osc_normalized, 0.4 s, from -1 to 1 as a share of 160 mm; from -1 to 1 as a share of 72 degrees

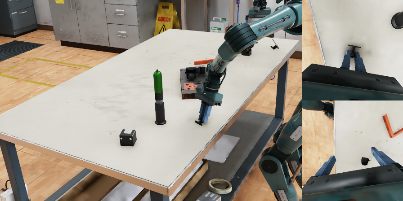R 371 -330 192, 0 0 -100, 94 35 1, 110. L 352 412 17, 12 31 -94, 92 -38 0, 14. Base. Camera -265 1708 776, 50 -75 -42, -85 -53 -7

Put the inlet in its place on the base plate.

[0.000, 0.000, 0.000, 0.000, 0.000, 0.000, -1.00, 0.003, -0.015, 0.199, -0.038, 0.004, 0.006, 1.00, 0.000, 0.000, 0.000]
